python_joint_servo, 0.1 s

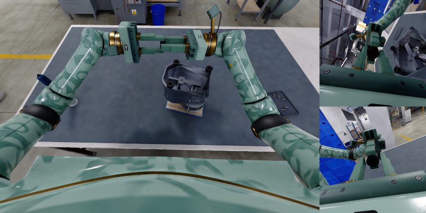R joints 42 21 -27 96 131 -74 -28, 491 -7 1100, 0 100 0, 98 1 -17, 37. L joints 46 27 -36 96 136 -65 55, 490 6 1100, 0 -100 0, -17 0 -99, 28. Torso joints 338. Base. Head 1 62. Camera 130 1 1354, 46 1 -89, 2 -100 0
right.servo_j([0.729, 0.359, -0.470, 1.681, 2.283, -1.288, -0.494])
right.gripper.move(0.037)
left.servo_j([0.802, 0.466, -0.625, 1.684, 2.370, -1.129, 0.962])
left.gripper.move(0.028)
torso.move(0.338)
base.move(0.000, 0.000, 0.000)
head.move(0.020, 1.087)

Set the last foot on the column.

right.servo_j([0.732, 0.363, -0.474, 1.685, 2.278, -1.287, -0.487])
right.gripper.move(0.000)
left.gripper.move(0.001)
